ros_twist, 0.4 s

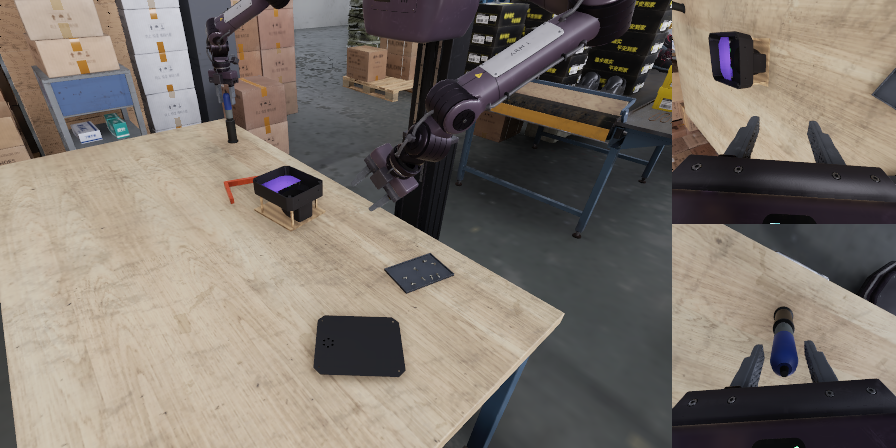R 302 -748 940, 0 1 -100, -50 87 1, 50. L 428 242 973, 11 -63 -77, -12 76 -64, 60. Base. Camera 962 785 1394, -53 -64 -55, -78 63 1

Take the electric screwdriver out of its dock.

right_twist: {linear: {x: -0.002, y: 0.000, z: -0.048}, angular: {x: 0.00, y: 0.00, z: 0.00}}
right_gripper: {position: 0.050}
left_twist: {linear: {x: 0.000, y: 0.000, z: 0.000}, angular: {x: 0.00, y: 0.00, z: 0.00}}
left_gripper: {position: 0.060}
cmd_vel: {linear: {x: 0.000, y: 0.000}, angular: {z: 0.000}}
